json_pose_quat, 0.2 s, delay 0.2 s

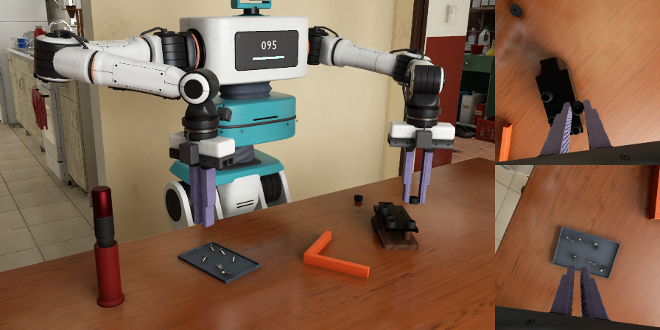R 400 -345 98, 1 0 -100, 95 30 1, 12. L 549 106 93, -1 0 -100, 69 73 0, 22. Base. Camera 1196 -792 480, -79 54 -29, 57 82 0
{"right": {"position": [0.400, -0.345, 0.098], "rotation": [0.002, 0.591, 0.806, 0.003], "gripper": 0.012}, "left": {"position": [0.549, 0.106, 0.093], "rotation": [0.005, -0.369, -0.929, 0.001], "gripper": 0.022}, "base": [0.000, 0.000, 0.000]}

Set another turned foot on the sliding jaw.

{"right": {"rotation": [0.001, 0.591, 0.806, 0.003]}, "left": {"position": [0.558, 0.077, 0.082], "rotation": [0.000, -0.326, -0.945, 0.003], "gripper": 0.016}}
